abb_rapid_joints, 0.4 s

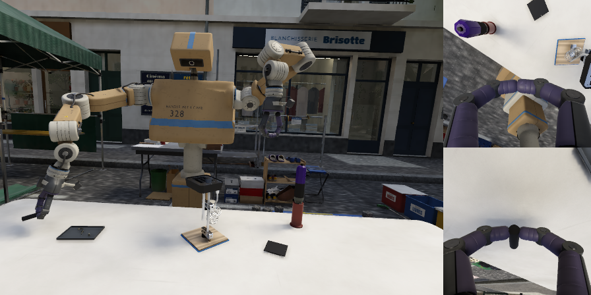R joints 75 37 -103 67 -64 -26 74, 476 -439 47, 20 -33 -92, 69 71 -10, 9, tips 0 -17 130, 0 9 131. L joints 142 44 -130 114 -75 31 -79, 350 338 333, 0 0 -100, 63 -78 0, 0, tips 0 7 129, 0 -6 129. Torso joints 542. Base. Camera 1158 193 409, -99 -4 -14, -4 100 4
T_ROB_R: MoveAbsJ [75.4,37.5,-103.4,67.4,-63.9,-25.5,73.6], vmax, fine, tool0;
T_ROB_R: g_MoveTo 8.8;
T_ROB_R: Set_thumb [0.0,-16.6,129.7];
T_ROB_R: Set_index [0.0,8.8,130.7];
T_ROB_L: MoveAbsJ [141.8,44.1,-129.5,114.5,-75.3,30.8,-78.8], vmax, fine, tool0;
T_ROB_L: g_MoveTo 0.0;
T_ROB_L: Set_thumb [0.0,6.6,129.1];
T_ROB_L: Set_index [0.0,-5.6,129.4];
Set_torso [541.5];
Set_base [0.0,0.0,0.0];

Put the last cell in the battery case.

T_ROB_R: MoveAbsJ [79.8,36.5,-106.1,71.2,-66.7,-21.9,57.0], vmax, fine, tool0;
T_ROB_R: g_MoveTo 0.0;
T_ROB_R: Set_thumb [0.0,-11.7,127.6];
T_ROB_R: Set_index [0.0,1.6,127.1];
T_ROB_L: Set_thumb [0.0,3.0,127.1];
T_ROB_L: Set_index [0.0,-0.6,126.7];
Set_base [0.0,-0.1,0.0];
